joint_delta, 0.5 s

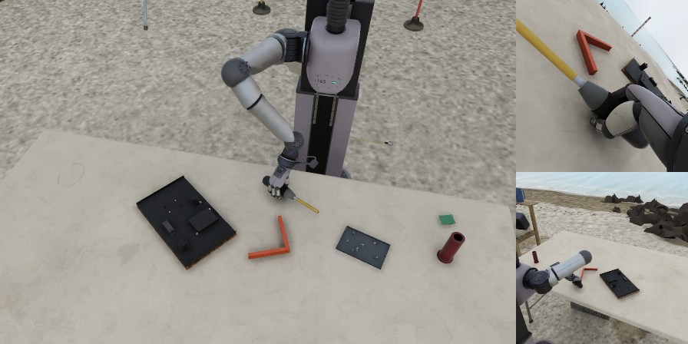R joints 105 28 38 117 41 64 -36, 464 -96 11, 6 10 -99, 86 -51 0, 2, tips 12 27 102, 18 44 104, 5 40 101, -11 41 101. Torso joints 742. Base. Camera 1312 24 1125, -64 -15 -76, -22 98 -1

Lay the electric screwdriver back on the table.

R501501500500501499499528t500488504i499516502m499518505r502519501 B500500500
